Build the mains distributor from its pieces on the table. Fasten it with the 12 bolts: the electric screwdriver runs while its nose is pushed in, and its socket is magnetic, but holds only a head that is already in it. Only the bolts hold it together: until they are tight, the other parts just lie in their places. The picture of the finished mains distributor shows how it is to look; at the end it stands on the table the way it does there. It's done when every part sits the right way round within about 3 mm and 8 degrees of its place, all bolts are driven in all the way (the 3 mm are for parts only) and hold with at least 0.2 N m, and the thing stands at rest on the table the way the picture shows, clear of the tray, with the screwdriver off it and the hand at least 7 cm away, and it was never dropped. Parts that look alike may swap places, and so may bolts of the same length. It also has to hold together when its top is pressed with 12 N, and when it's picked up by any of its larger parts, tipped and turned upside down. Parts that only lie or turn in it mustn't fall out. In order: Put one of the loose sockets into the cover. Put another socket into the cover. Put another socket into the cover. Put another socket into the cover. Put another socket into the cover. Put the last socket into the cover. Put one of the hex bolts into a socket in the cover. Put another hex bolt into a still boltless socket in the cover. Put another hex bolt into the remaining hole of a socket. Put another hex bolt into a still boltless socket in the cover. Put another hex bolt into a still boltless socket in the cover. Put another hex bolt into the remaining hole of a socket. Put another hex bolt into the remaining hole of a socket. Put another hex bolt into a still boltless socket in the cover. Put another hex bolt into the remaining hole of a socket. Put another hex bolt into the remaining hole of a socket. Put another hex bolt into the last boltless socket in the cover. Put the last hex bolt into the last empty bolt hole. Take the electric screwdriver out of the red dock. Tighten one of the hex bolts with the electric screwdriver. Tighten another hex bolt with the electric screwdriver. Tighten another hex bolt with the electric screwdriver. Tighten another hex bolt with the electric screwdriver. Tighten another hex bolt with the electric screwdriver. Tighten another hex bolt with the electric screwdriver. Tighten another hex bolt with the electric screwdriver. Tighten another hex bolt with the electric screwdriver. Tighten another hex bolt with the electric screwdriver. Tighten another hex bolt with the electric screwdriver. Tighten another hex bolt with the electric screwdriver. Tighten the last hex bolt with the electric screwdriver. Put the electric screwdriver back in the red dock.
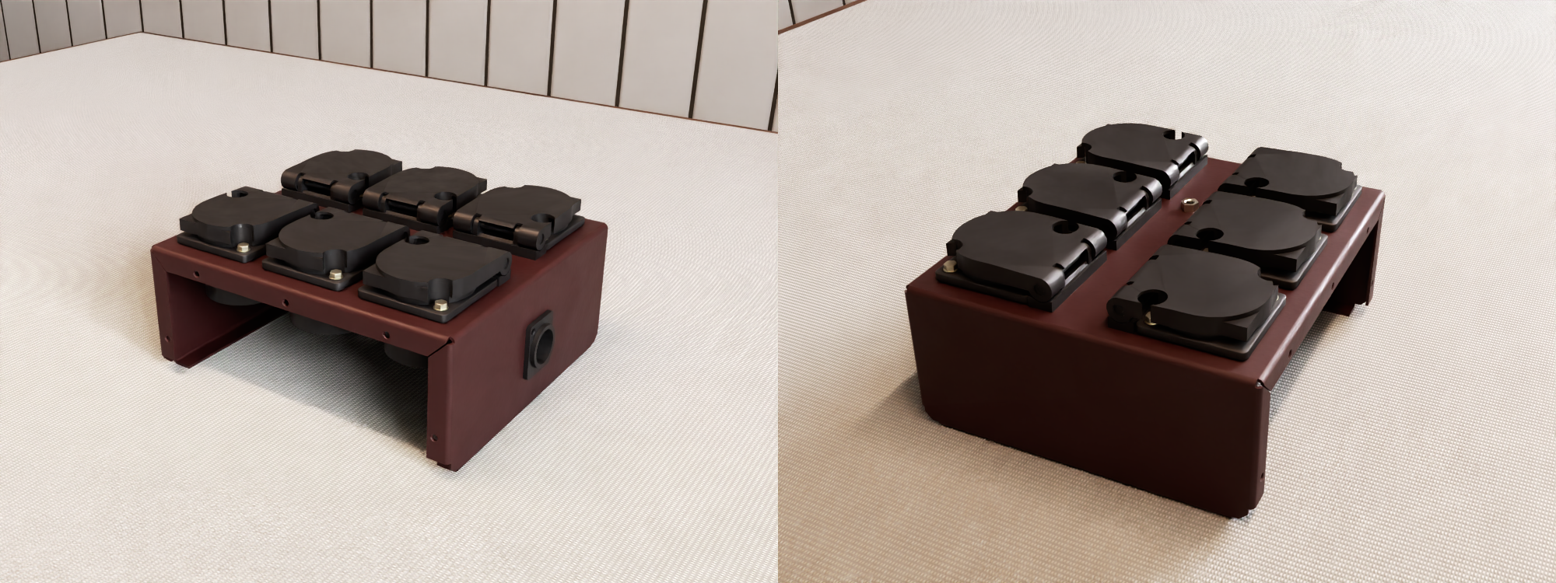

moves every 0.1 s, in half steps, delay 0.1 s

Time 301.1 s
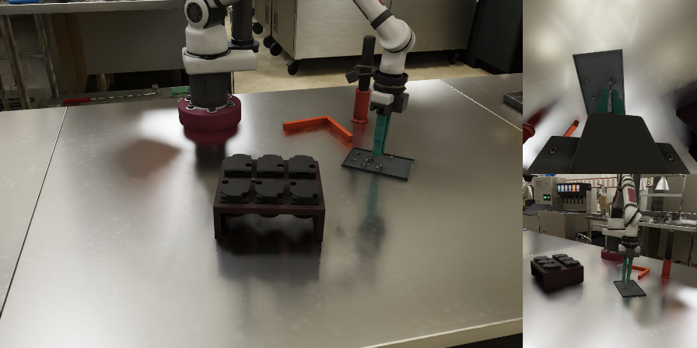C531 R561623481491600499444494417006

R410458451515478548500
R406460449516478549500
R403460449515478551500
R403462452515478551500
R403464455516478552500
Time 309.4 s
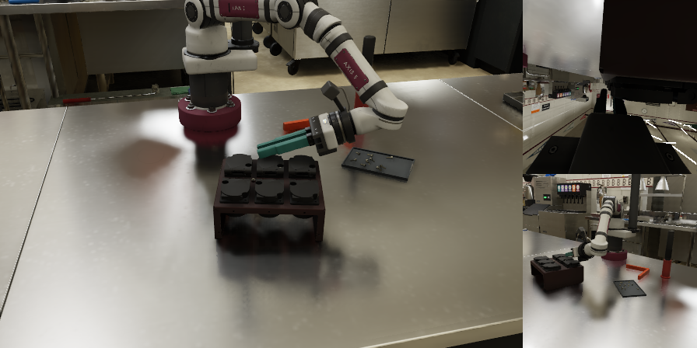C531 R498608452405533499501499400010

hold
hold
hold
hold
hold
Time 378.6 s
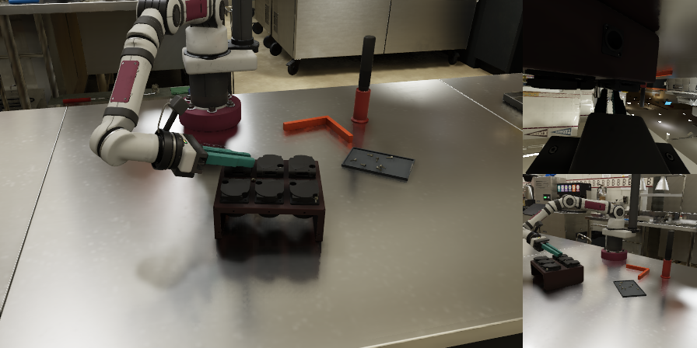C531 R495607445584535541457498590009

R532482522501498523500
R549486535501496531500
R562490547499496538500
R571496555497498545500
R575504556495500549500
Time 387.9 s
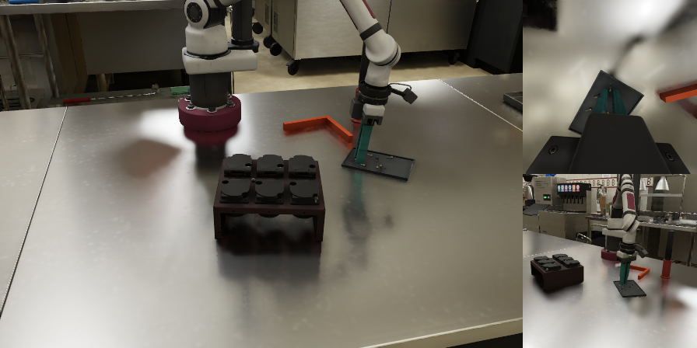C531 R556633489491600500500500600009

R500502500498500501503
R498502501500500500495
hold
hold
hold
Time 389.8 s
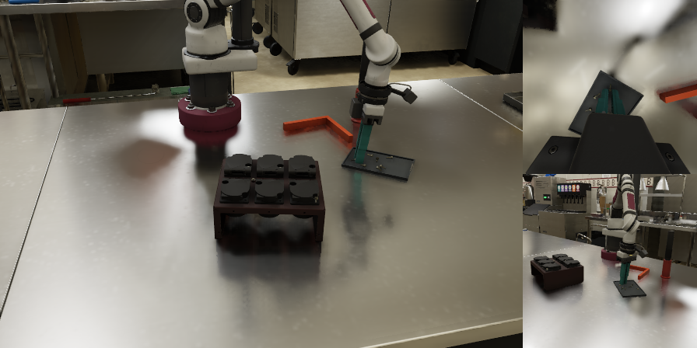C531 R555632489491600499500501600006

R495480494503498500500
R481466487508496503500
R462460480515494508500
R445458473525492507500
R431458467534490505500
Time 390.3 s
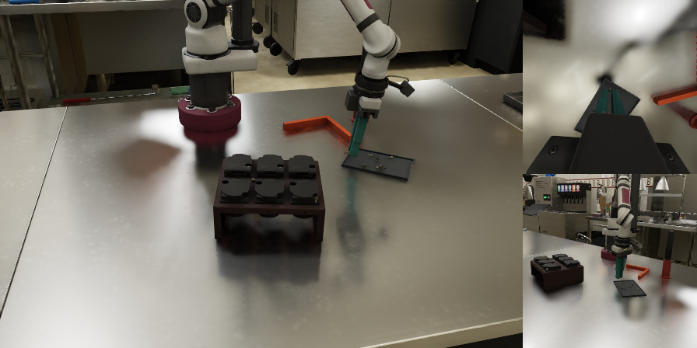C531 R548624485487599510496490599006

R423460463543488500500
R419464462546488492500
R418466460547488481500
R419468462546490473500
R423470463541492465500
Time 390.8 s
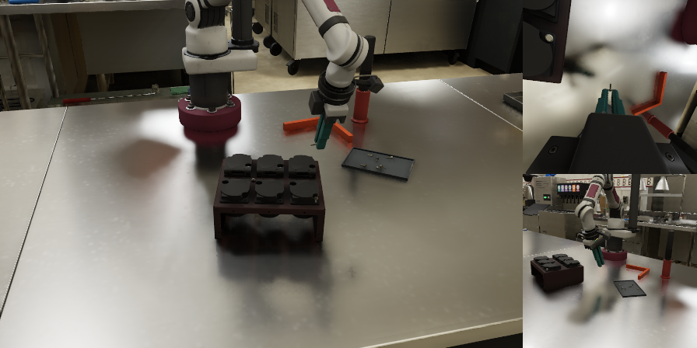C531 R526614475496588546481454587006

R428470462536496459500
R429472461529498451500
R432474464524500448500
R436478466515502447500
R440482467508506445500
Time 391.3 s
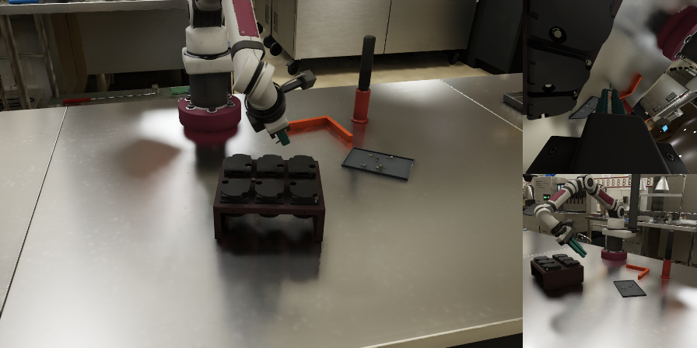C531 R508607466531569566457449574006

R443484468503508442500
R443484468497510444500
R445488471491514447500
R447492472487516448500
R454496474485516452500
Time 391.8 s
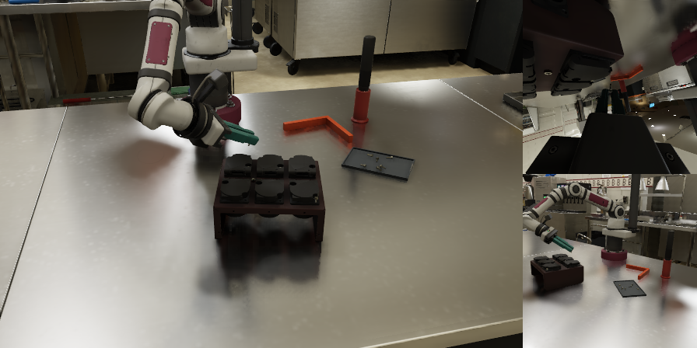C531 R493603458567546558446478581006

R459500477484514461500
R470508484488512474500
R481514490491508484500
R490514495495504491500
R496510498
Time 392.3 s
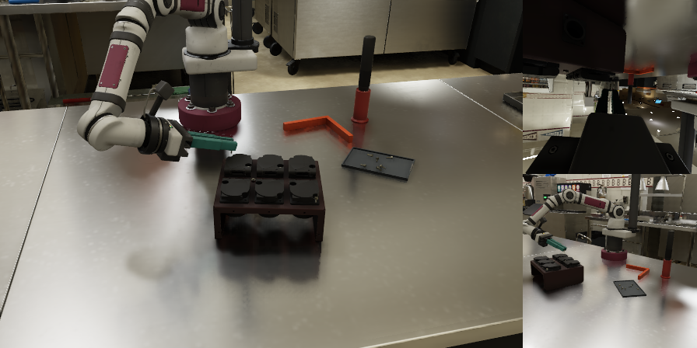C531 R485605454582534547451499587006

R498508501
R500506500
R500504500
hold
hold
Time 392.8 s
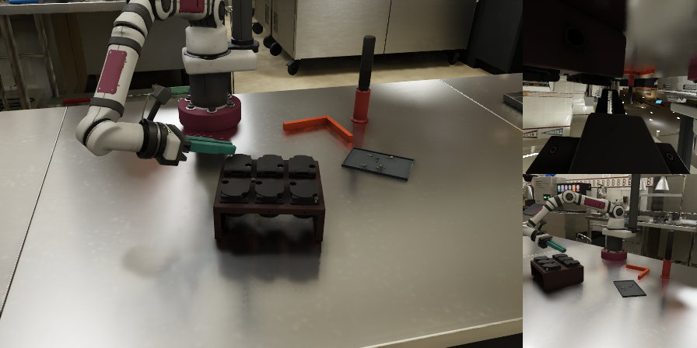C531 R485607454582534547451499587006

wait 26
R500502500
R500504500
R500506500
R500506500
hold
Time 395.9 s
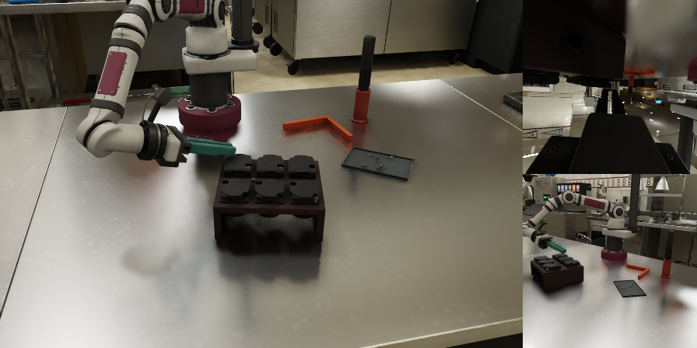C531 R485608454582534547451499587006

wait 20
R500500500500500500504
hold
hold
hold
hold
hold
hold
hold
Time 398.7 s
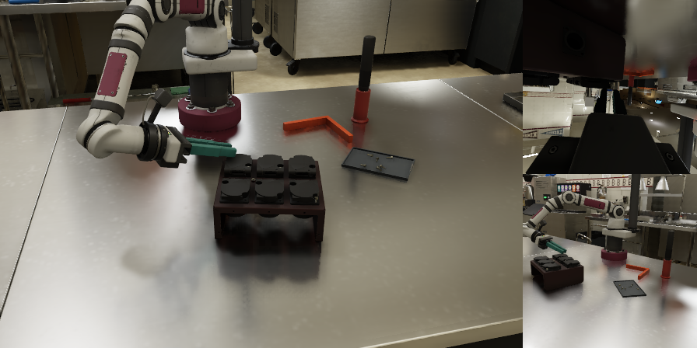C531 R485608454582534547451499587010

hold
hold
hold
hold
hold
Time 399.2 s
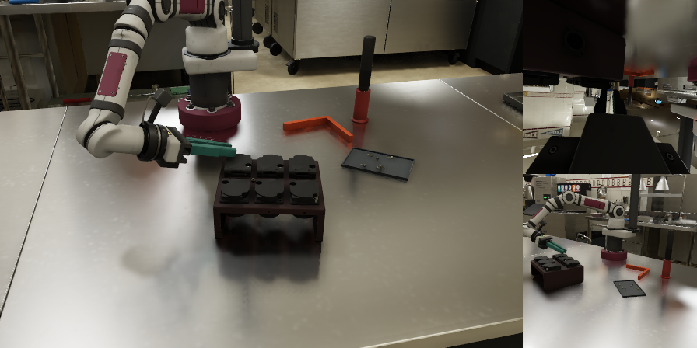C531 R485608454582534547451499587010

hold
hold
hold
hold
hold
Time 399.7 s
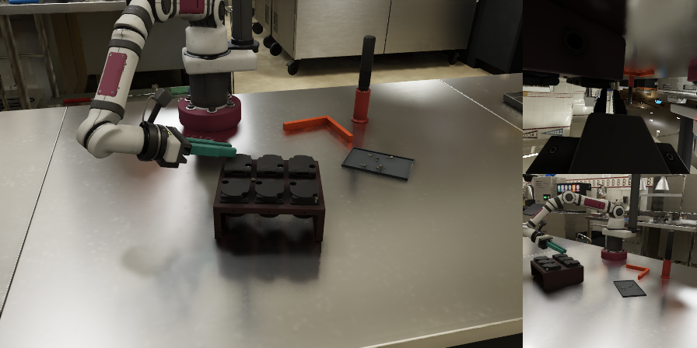C531 R485608454582534547451499587010

hold
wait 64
R504496502498498501500
R512488505495494504500
R527484516492490509500
R545486527489484515500
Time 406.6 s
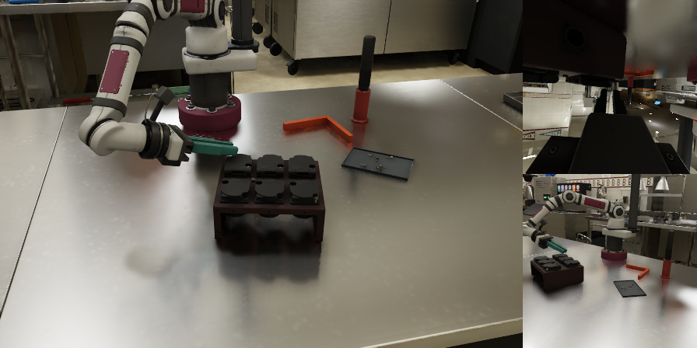C531 R487606455580537548448500586010

R563494536484478519500
R576502542481474524500
R585510543477472528500
R588516540474474528500
R588522537472476529500
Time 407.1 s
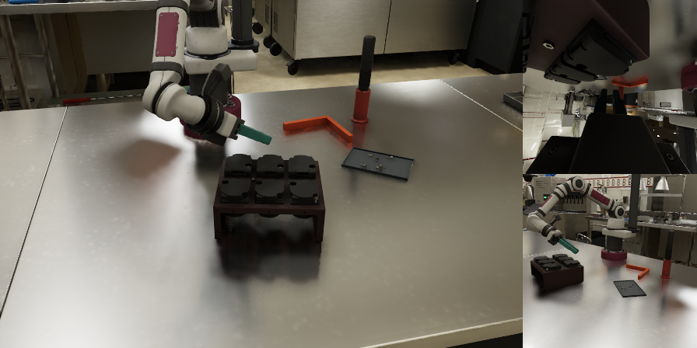C531 R506607465558560555431501572010

R588524535470476529500
R587526536468478528500
R585528537468480528500
R587528539465480527500
R588528540464480526500
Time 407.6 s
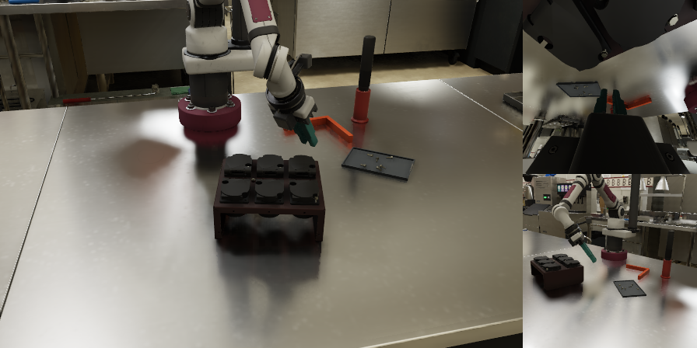C531 R529614474528586543417498556010

R586528542464480523500
R585528543462482520500
R586528542460482518500
R588526540461482516500
R581526538464484510500
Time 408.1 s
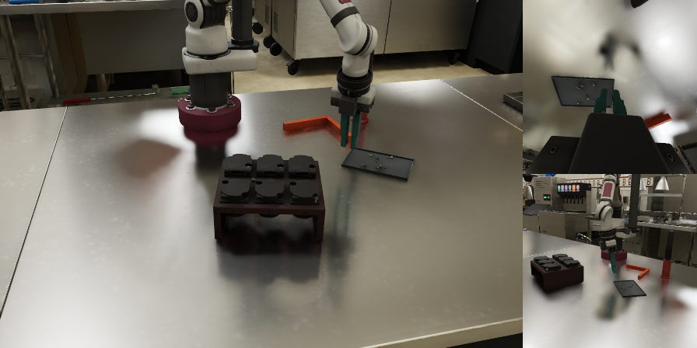C531 R554622486501599511408497540010

R570526535468486506500
R555526527476490503500
R536524517484494500500
R518520508492496499500
R505514503
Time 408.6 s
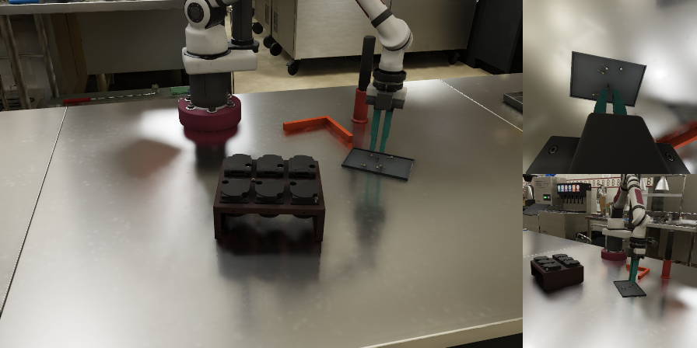C531 R567628492497600492406500533010

R501510502499500498500
R500508500
hold
hold
hold
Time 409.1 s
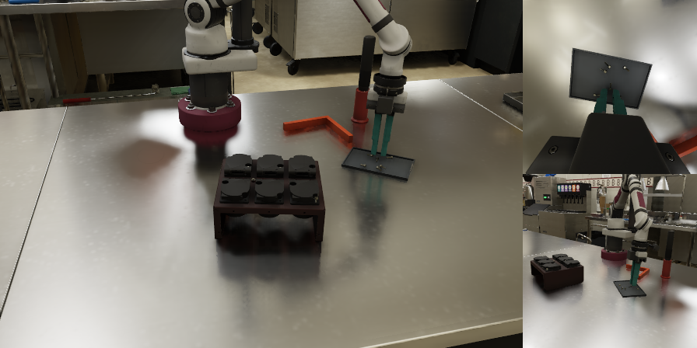C531 R567630492498600491405501533010

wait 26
R504502505500498500500
R509504508500498500490
R509504508501498502500
hold
hold
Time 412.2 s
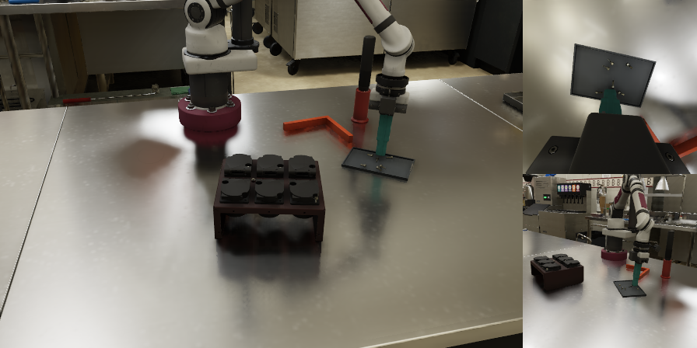C531 R568631493497600491405500531000

hold
R500506500
R500514500
R496512501
R491504502500500500514
R493500501499500498510
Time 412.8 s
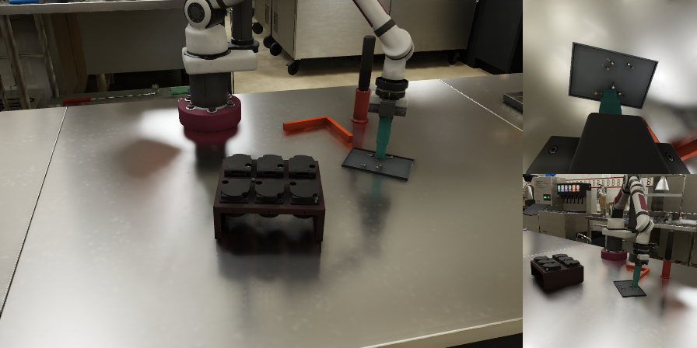C531 R568633493497600491405500531000

R496500501
hold
hold
R499500496
R496502490
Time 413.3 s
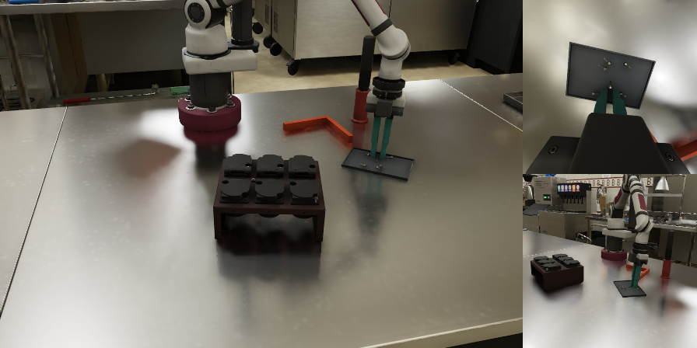C531 R567632493498600491405501531010

R498502491
R499504496
hold
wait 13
R499504498500500500497
R499504498500500500504
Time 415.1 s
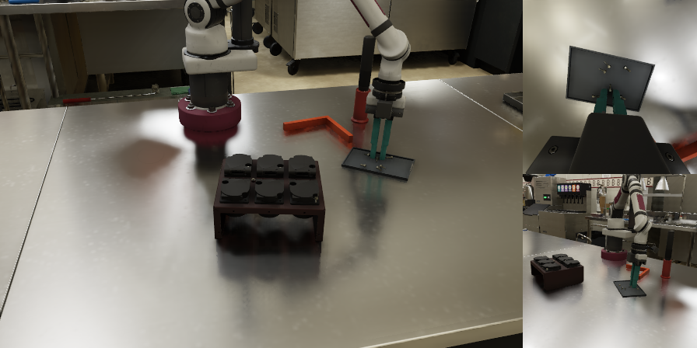C531 R567633492498600491405500531010

hold
R502504499500500500507
hold
R500504500
hold
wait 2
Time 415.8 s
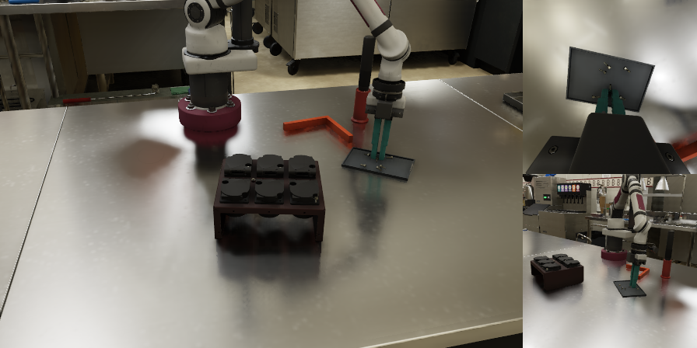C531 R567633492498600491405500531007

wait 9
R499496498
R497482497502502499500
R491466489509504495500
R479458479516508491500
R469456464525514486500
R460454450533520480500
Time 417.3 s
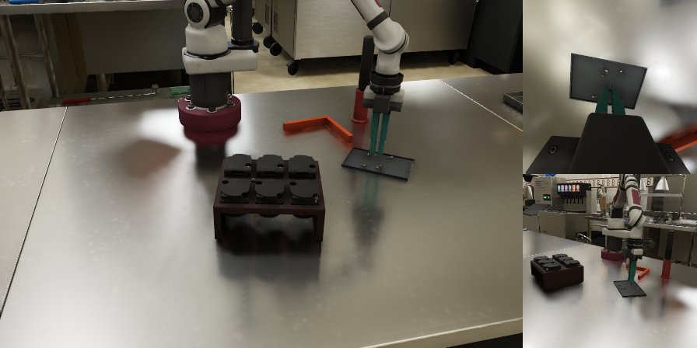C531 R563625489503600500407503536007

R455456441537522473500
R452460438538522470500
R452462438539522469500
R452462436541524467500
R451464434541524467500
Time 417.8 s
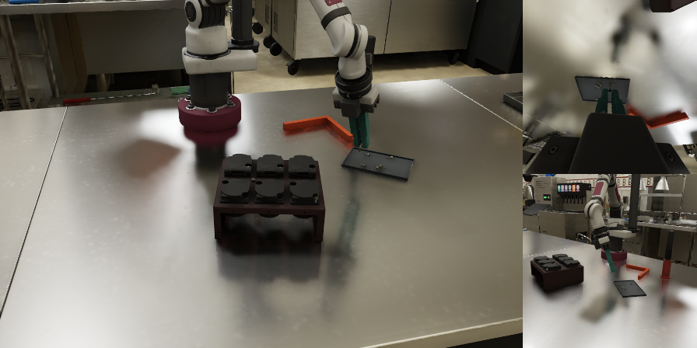C531 R549613471535588532419510558007

R450466430541522467500
R448470431539522469500
R445474434539524469500
R445476437539522469500
R445480437538520470500
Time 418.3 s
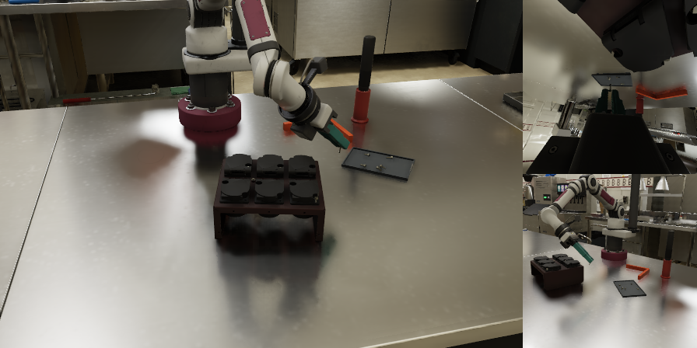C531 R536605455563561548435508576007

R451490444532518475500
R459502456525516481500
R471510472519512486500
R480516486513508491500
R488516495
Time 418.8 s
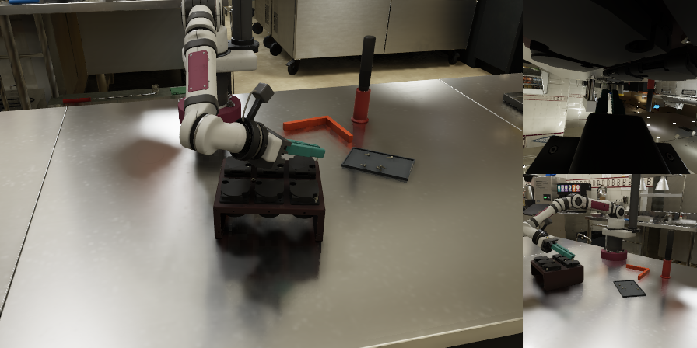C531 R525604444579536549447501585007

R494512500
R501510502
R501510502
hold
R500502500
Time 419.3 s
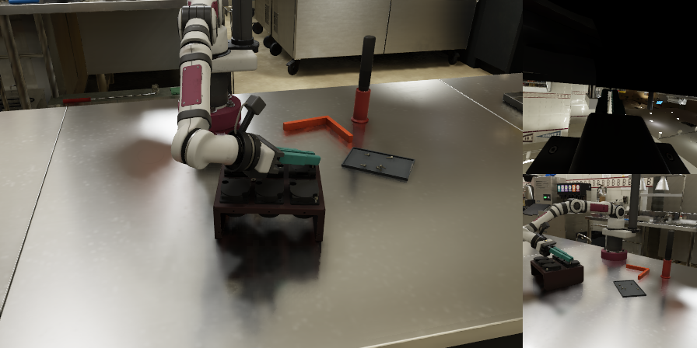C531 R524607443580534549448500585007

hold
hold
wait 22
R498502501499500498500
R500504503
R500508503
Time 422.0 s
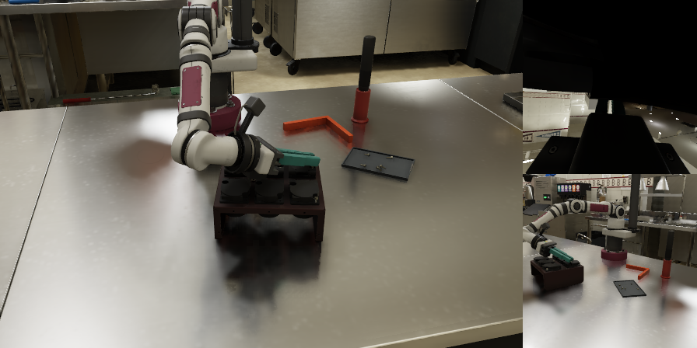C531 R524607444580534549448500585007

R501508502
R500504500
hold
hold
hold
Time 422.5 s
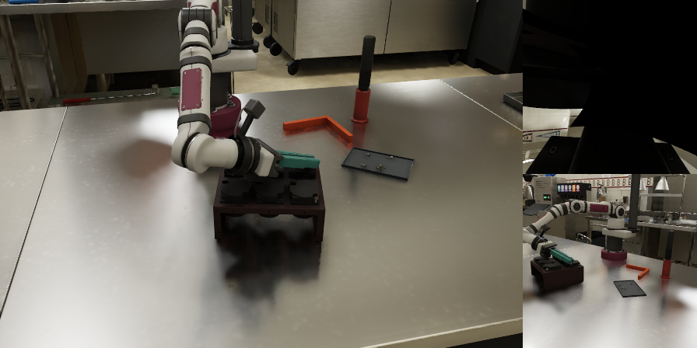C531 R524608444580534549448500585007

hold
hold
hold
hold
hold
hold
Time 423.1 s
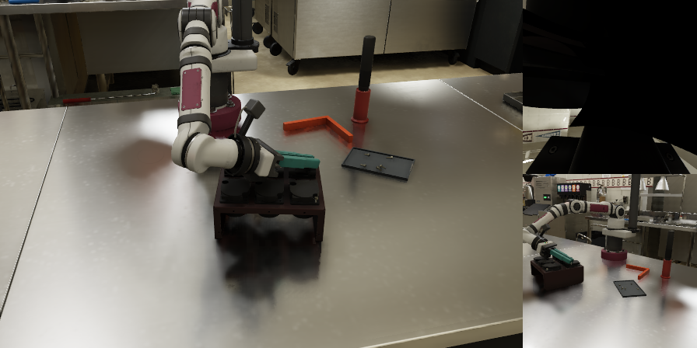C531 R524608444580534549448500585007

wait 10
R500500500500500500514
R500500500500500500503
hold
hold
hold
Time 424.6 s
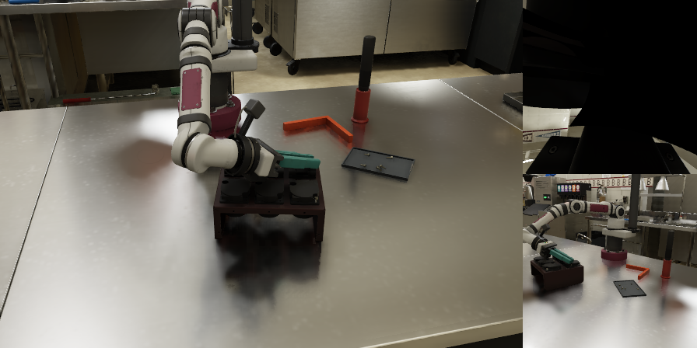C531 R524608444580534549448500585009

hold
hold
hold
hold
hold
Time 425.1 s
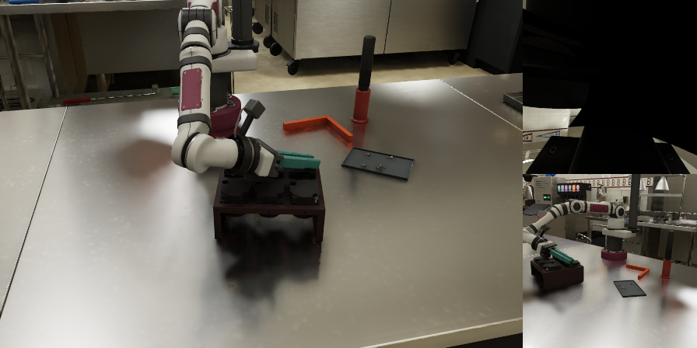C531 R524608444580534549448500585009

hold
hold
hold
hold
hold
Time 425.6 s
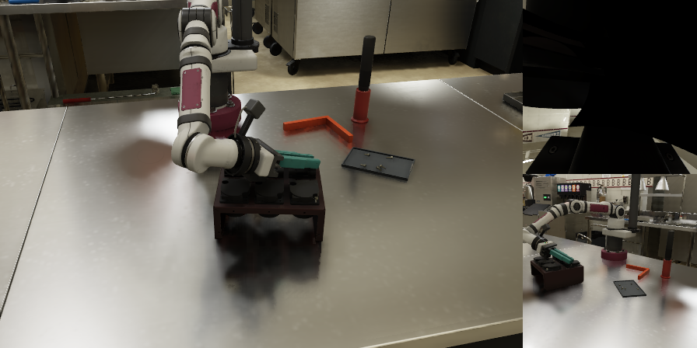C531 R524608444580534549448500585009

hold
hold
hold
hold
hold
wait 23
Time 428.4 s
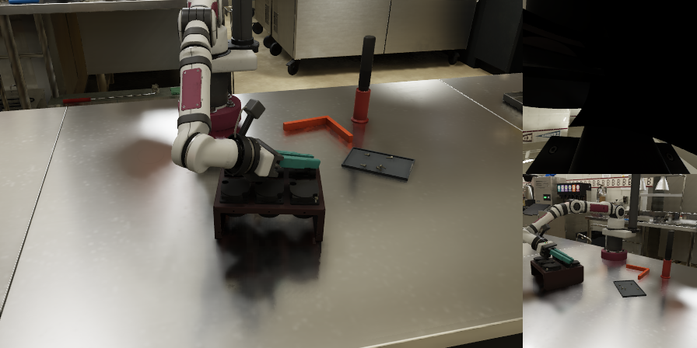C531 R524608444580534549448500585009

hold
hold
hold
hold
hold
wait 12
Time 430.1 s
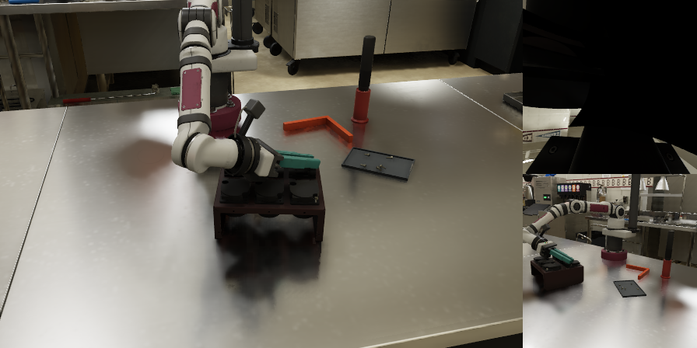C531 R524608444580534549448500585009

hold
hold
hold
hold
hold
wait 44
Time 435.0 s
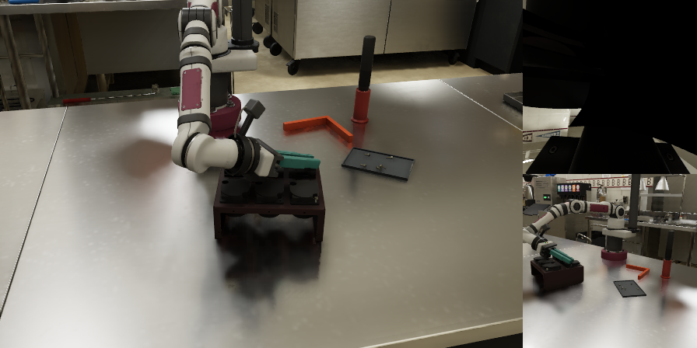C531 R524608444580534549448500585009

hold
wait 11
R501496502497498500500
R505490506493494501500
R515486514487488503500
R527486525480480507500
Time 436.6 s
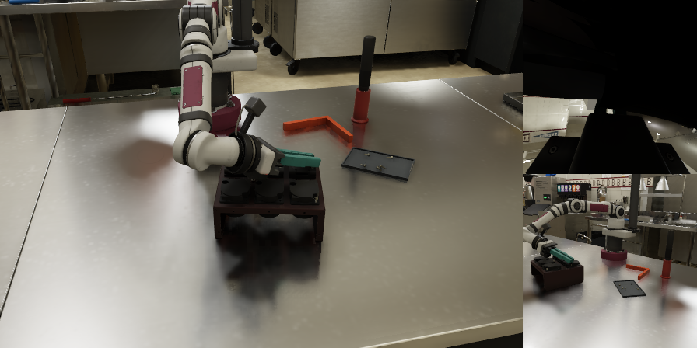C531 R525607445579536550445503584009

R537492534472474511500
R545502540464466513500
R546512544459462514500
R544520544459462514500
R541524544459460514500
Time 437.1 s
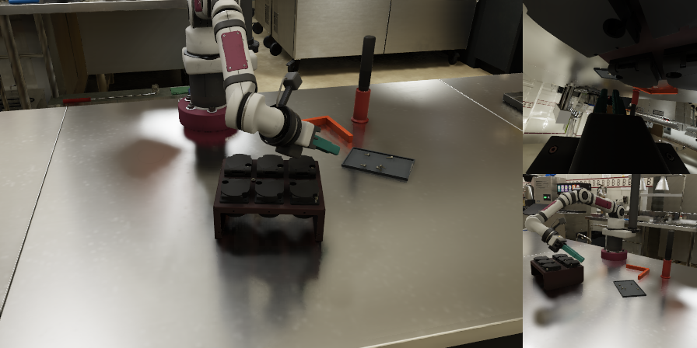C531 R536607454558560555423518561009

R540526542459460514500
R535526541459460514500
R533524541459460514500
R533526541458460513500
R535530541458460513500
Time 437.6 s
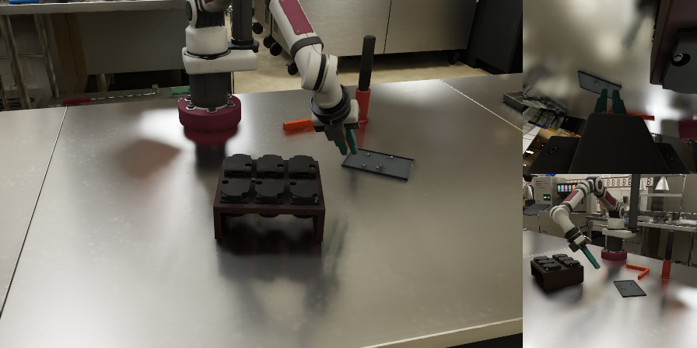C531 R546614465530585544405523520009

R536530538458460513500
R537526537458460513500
R537522537458462510500
R537522534460462508500
R536522532461462507500
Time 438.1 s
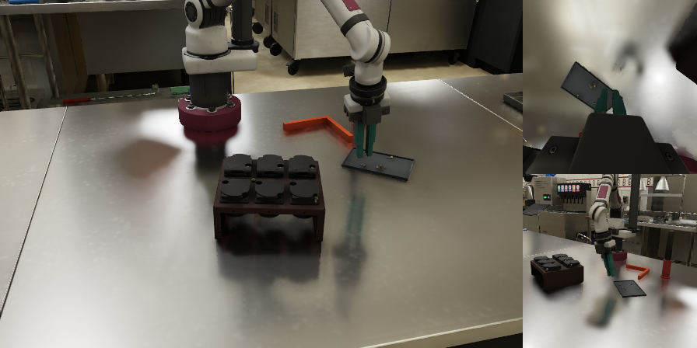C531 R557622476507599511404510473009

R532524528467468505500
R525524523476476503500
R517524517486484502500
R509520511493490501500
R504514505497496500500
